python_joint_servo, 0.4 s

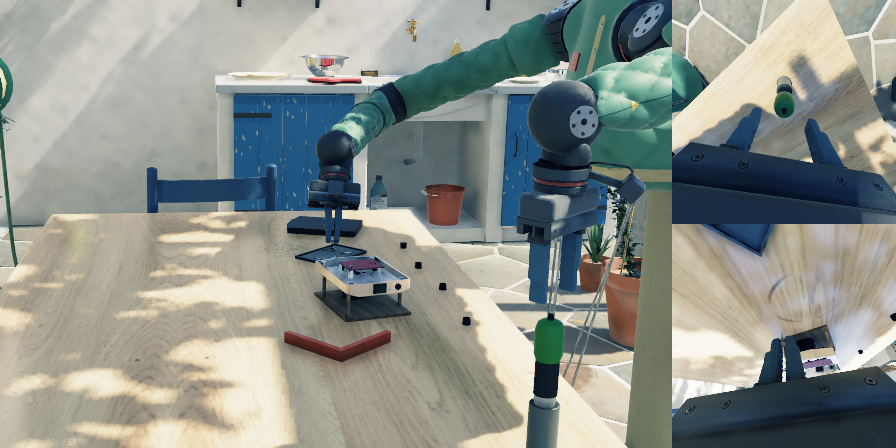R joints 61 40 -83 110 73 -51 159, 690 18 85, 10 58 -81, -99 8 -6, 6. L joints 34 100 -50 88 99 -75 -60, 534 905 246, 0 0 -100, 77 63 0, 60. Torso joints 728. Camera 951 1983 593, -13 -96 -24, -99 13 2
right.servo_j([1.056, 0.691, -1.442, 1.912, 1.275, -0.895, 2.779])
right.gripper.move(0.006)
left.servo_j([0.600, 1.737, -0.869, 1.528, 1.723, -1.311, -1.056])
left.gripper.move(0.060)
torso.move(0.728)

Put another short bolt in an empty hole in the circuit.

right.servo_j([0.948, 0.654, -1.368, 1.893, 1.316, -0.643, 2.735])
right.gripper.move(0.000)
left.servo_j([0.601, 1.738, -0.867, 1.529, 1.723, -1.314, -1.055])
torso.move(0.725)
